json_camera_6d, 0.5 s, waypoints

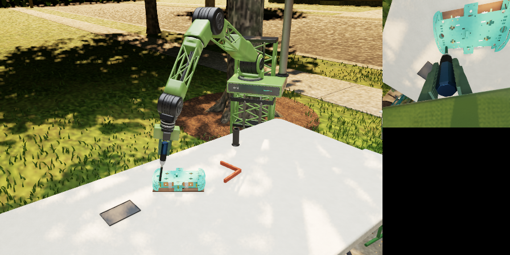R -126 124 1434, -15 91 39, 98 10 15, 28. Base. Camera 1641, -2 -91 -41
{"arm": {"position": [-0.126, 0.124, 1.434], "rotation": [-0.100, -0.402, 0.910, 0.983, 0.100, 0.152], "gripper": 0.028}, "base": [0.000, 0.000, 0.000]}

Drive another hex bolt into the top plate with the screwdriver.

{"arm": {"position": [-0.090, 0.128, 1.443], "rotation": [-0.105, -0.392, 0.914, 0.922, 0.306, 0.237], "gripper": 0.015}, "base": [0.000, 0.000, 0.000]}
